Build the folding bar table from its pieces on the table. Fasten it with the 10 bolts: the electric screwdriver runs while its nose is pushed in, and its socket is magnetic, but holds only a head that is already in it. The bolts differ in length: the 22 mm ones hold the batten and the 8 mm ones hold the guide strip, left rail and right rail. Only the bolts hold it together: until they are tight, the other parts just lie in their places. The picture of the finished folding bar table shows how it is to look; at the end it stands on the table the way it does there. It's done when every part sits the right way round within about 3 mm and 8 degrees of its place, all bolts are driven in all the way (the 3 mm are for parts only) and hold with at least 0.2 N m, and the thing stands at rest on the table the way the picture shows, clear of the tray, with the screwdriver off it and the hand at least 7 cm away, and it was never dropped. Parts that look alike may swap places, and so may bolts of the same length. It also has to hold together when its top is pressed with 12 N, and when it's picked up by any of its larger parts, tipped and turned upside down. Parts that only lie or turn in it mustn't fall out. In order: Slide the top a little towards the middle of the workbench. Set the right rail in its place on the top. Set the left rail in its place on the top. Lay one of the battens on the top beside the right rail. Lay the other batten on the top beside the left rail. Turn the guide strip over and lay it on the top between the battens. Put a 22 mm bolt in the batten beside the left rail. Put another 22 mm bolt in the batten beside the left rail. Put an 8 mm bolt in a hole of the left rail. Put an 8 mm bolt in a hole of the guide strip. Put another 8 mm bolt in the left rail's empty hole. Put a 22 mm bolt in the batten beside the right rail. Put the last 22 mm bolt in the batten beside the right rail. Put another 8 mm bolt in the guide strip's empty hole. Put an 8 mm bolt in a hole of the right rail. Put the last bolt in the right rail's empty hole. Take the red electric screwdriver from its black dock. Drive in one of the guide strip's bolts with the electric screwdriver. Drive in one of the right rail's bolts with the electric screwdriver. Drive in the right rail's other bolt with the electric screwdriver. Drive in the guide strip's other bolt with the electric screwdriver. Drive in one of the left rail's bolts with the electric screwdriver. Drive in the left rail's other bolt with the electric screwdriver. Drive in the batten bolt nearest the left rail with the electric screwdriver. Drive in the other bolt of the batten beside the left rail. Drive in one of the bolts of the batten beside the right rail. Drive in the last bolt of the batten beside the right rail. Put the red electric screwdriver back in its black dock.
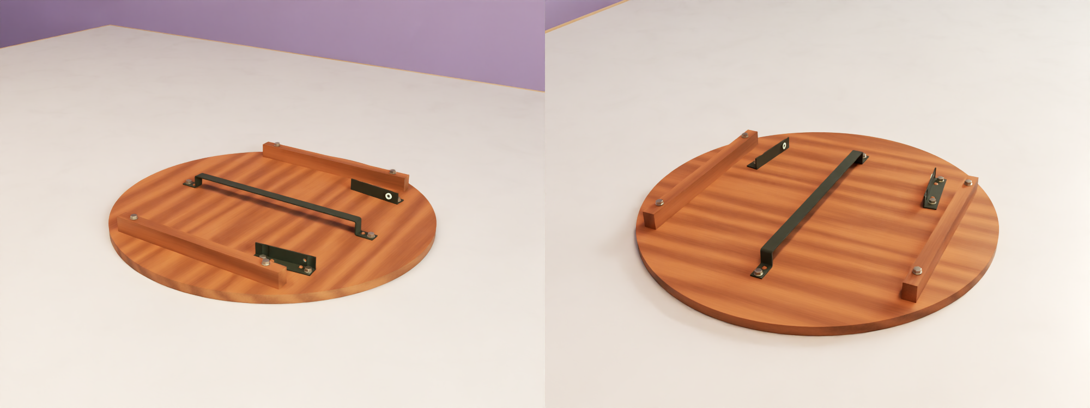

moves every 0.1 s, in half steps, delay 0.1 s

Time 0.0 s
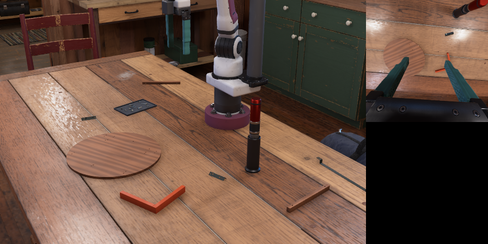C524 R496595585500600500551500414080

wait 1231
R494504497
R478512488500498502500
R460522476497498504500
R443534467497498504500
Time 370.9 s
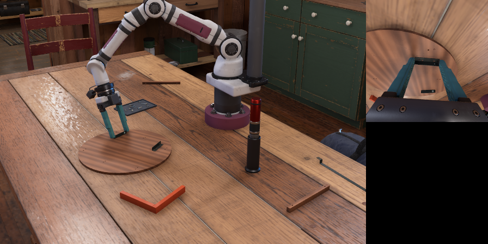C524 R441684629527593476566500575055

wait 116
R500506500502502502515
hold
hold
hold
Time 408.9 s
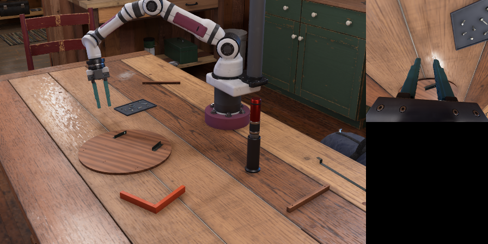C524 R422674672514596475597492522028

R488506599510538500500
R492504600508536499500
R498504601509536497500
R503504604509538497500
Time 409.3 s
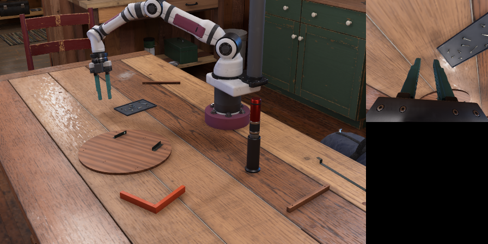C524 R420675694508597477599490493028

R507506605508538499500
R514506604508536499500
R518504603509536497500
R524502602509538497500
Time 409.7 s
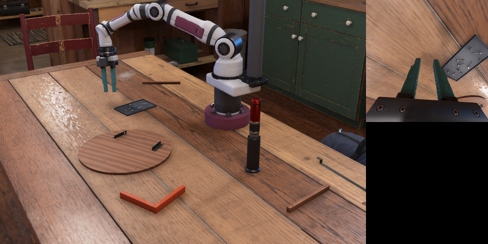C524 R422676717504598480593489465028

R531502599509538497500
R535502598509536497500
R537502596507536497500
R542504591507536497500
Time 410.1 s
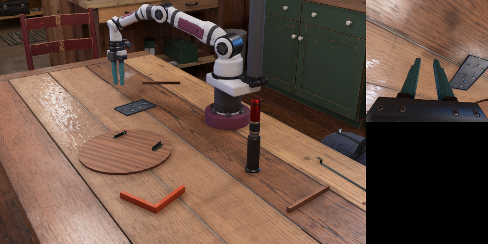C524 R429676739501599485579490440028

R547506588509536497500
R553504587509538497500
R560502586507538497500
R564502583507536497500
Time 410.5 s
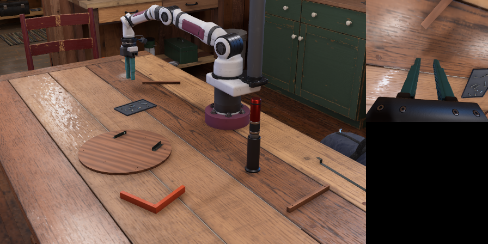C524 R440676758499599489559492419028

R567502579507536497500
R570500576507536497500
R572500572507536497500
R573500568507536497500
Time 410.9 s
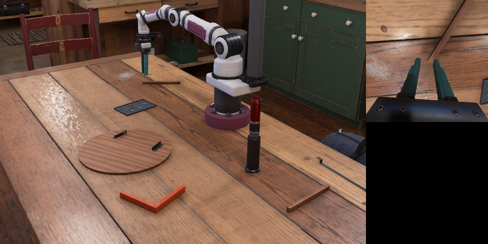C524 R455677775498600493534494406028

R575498567507536497500
R574500560505534497500
R569504555505532497500
R556510541505524497500
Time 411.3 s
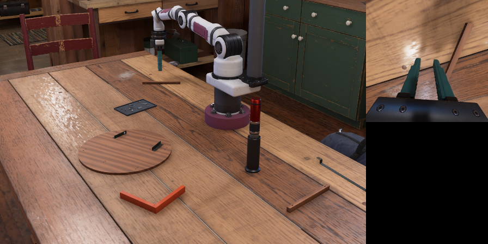C524 R472677789499600497507497400028

R540514528505516497500
R522510514502510498500
hold
hold
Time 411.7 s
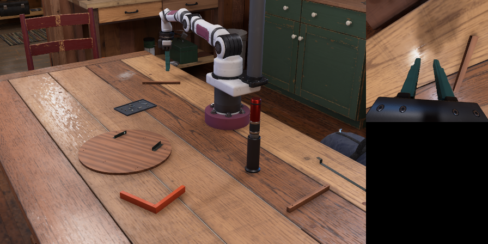C524 R479679794499600499496499400028

hold
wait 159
R500500498
R496500487
R491502470
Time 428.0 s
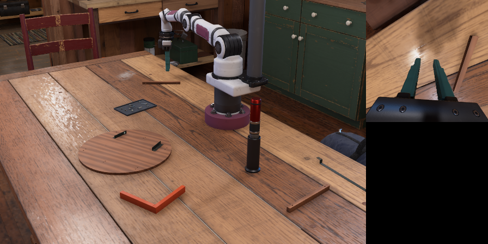C524 R479679794500600499496499400028

R488502453
R486502443
R484502434500500498500
R482504432
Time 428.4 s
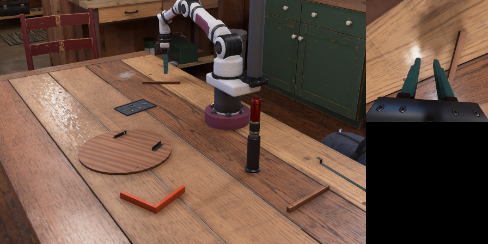C524 R477679785499600500496500400028

R484506434
R486510443
R489520461
R495526481
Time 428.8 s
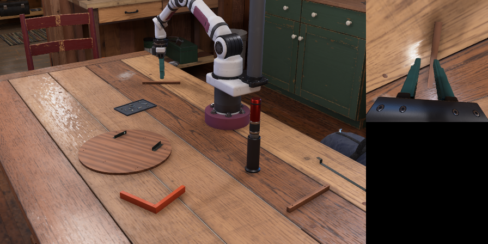C524 R473681771500600501496501400028

R497528491
R498522498
R500512500
hold
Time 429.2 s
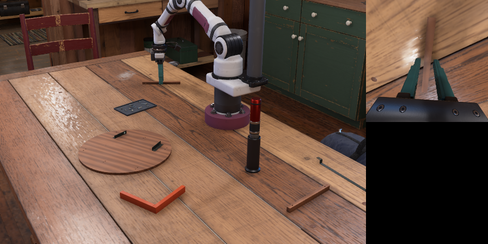C524 R472686768501600500496500400028

R500500500
R500500500500500500472
hold
hold
hold
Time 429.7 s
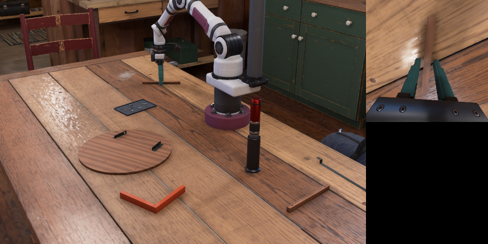C524 R472687768501600500496500400027

hold
hold
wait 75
R498484500
R496462497
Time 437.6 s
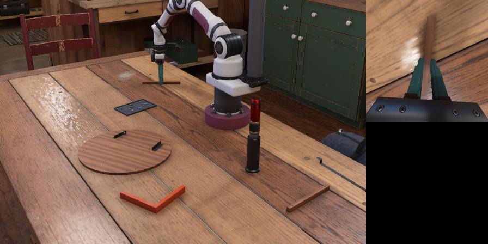C524 R472687768501600500496500400014

R481450484498498502500
R459448466493496505500
R440460450492494509500
R426478436490492510500
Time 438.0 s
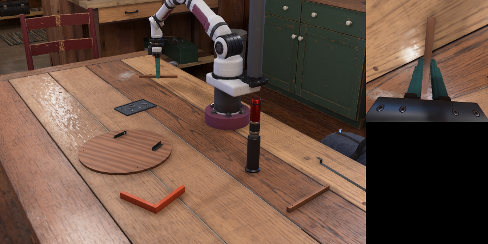C524 R467677764499600498497498400014

R424488427488492512500
R426488424488494512500
R433488421488494512500
R435488419488492512500
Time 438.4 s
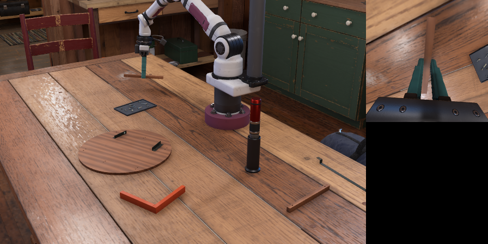C524 R452673749492599491503491400014

R438490418486492512500
R438490414486492512500
R441490412486492510500
R443490410486492510500
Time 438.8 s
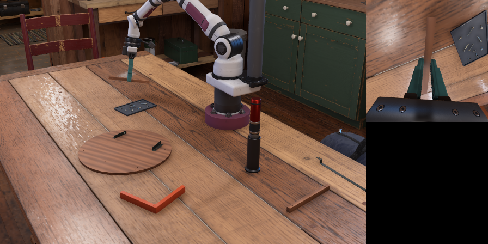C524 R438670731485597482510483402014

R447490409484494509500
R454490406484494509500
R458488405484492507500
R461488403484492507500
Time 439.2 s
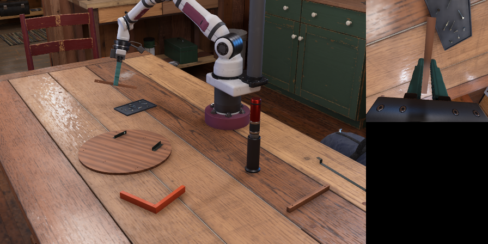C524 R426668711480594471516474405014

R463488400484492507500
R468488399483494505500
R472488397483494505500
R476490398483492505500
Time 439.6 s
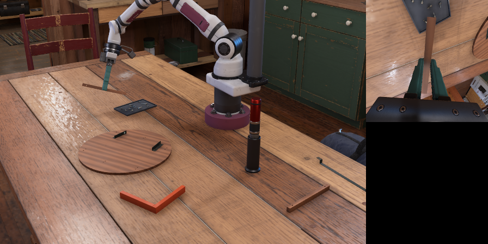C524 R419665689478589460522465409014

R478490396483492505500
R480490395483494503500
R484488397481494503500
R488490398481494503500
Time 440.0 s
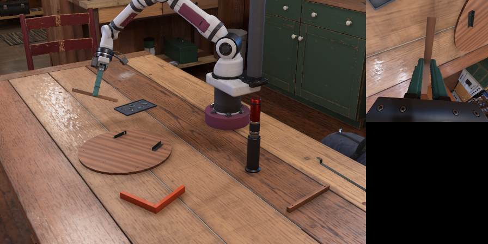C524 R414663666478583449528456415014

R494490397482494501500
R500490398482494499500
R502492399484494499500
R504492397484494499500
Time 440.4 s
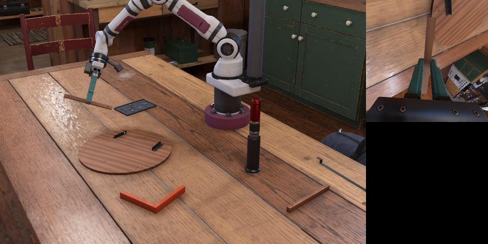C524 R412661644481576438532445423014

R510492398482494499500
R514492399482494497500
R519494396482494497500
R523494396482494497500
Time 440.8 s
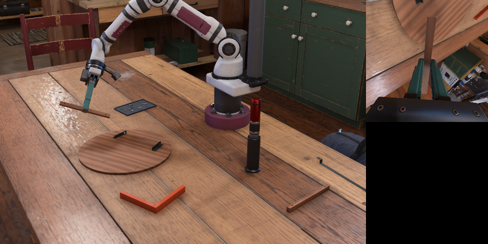C524 R414659622485569429534436431014

R525494397483496495500
R528498399485496493500
R534500403485494493500
R538500405485496491500
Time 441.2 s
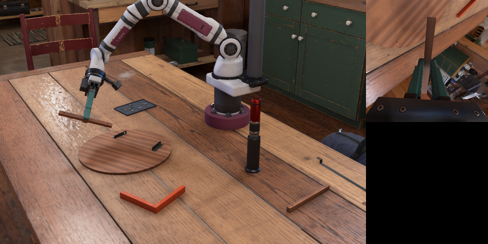C524 R420658599490561421534428440014

R541502408485496491500
R545504411485496491500
R547508411488496490500
R551510412488496490500
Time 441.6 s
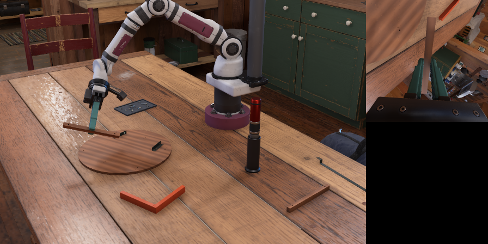C524 R429658578496553415531420449014

R556510415488496488500
R562510418490498488500
R565514420490498488500
R567520423492498486500
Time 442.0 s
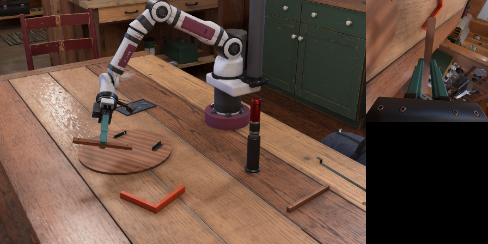C524 R441660559502546411525414456014

R568524427492498486500
R569524431494498487500
R574526438497498485500
R577530443497498485500
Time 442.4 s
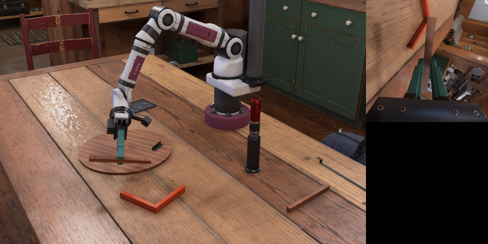C524 R456665543508541409517409461014

R574536448497498485500
R569538454499500486500
R555538467502500490500
R533538484
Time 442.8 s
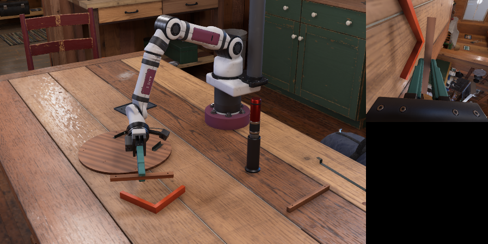C524 R472671531513538408507407463014

R515526495500500498500
R506512499
hold
R500500500
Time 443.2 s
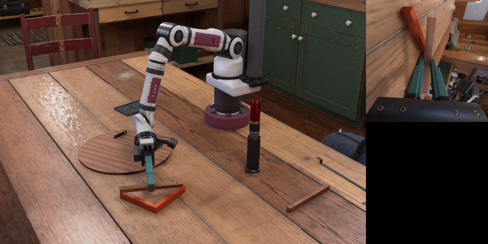C524 R477677529514538409505407462014

hold
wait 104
R502502500
R504508499500498500500
R507512497
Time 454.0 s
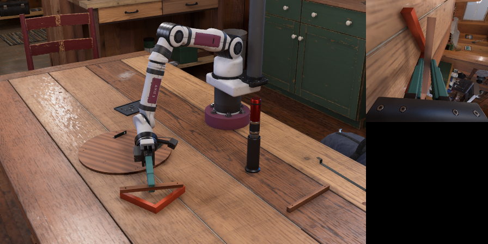C524 R477677529514538409505408462014

R506510499
R504508499
R502508498
R500506500
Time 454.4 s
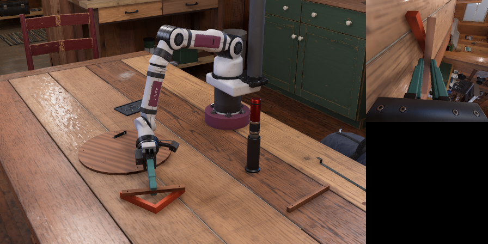C524 R478680529515538409505408462014

hold
hold
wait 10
R500500500500500500514
hold
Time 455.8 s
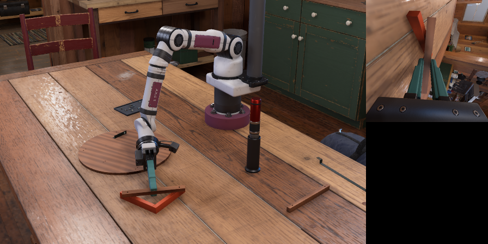C524 R478680529515538409505407463014

hold
R500500500
R500500500504500501500
R500500500517502505500
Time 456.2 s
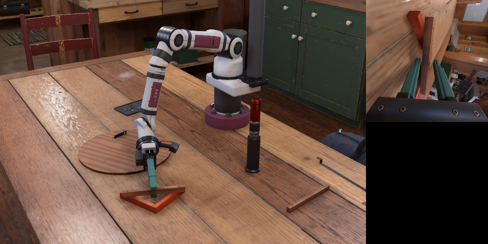C524 R478680529515538409505408462028

R502500500531502508500
R502500502541502511500
R502500502543504512500
R500500502539504511500
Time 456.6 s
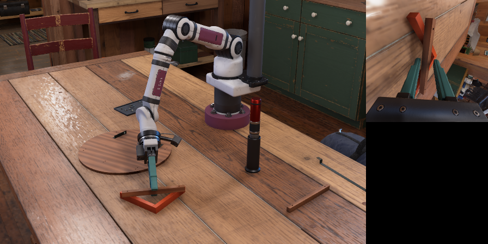C524 R478680529510560421510420441028

R498500502533504510500
R498500502527504509500
R502500502523502506500
R502500502519502506500
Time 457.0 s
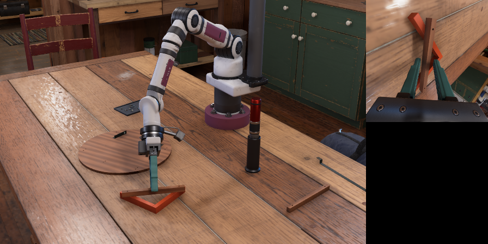C524 R478680529503577436514437424028

R500500502517502505500
R500500502518502503500
R500500500517502505500
R502500500517502505500
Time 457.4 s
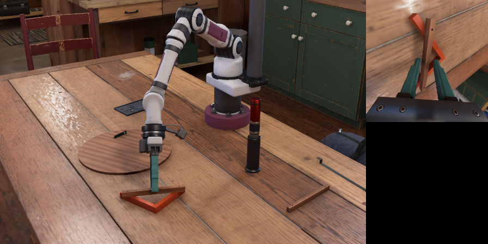C524 R478680529500585447515448416028

R502500502517502505500
R498502502519502506500
R498502502521502506500
R500500502525502509500
